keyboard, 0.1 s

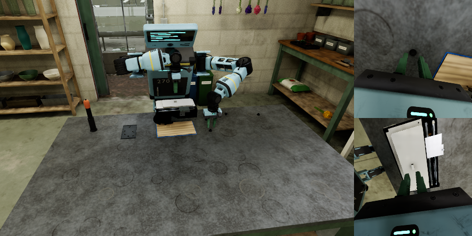R -11 548 1180, 0 100 -1, 13 -1 -99, 16. L 227 787 1136, 0 100 0, -99 0 -12, 28. Base. Camera 1593, 0 54 84, 100 0 0

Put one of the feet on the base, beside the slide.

L> f6
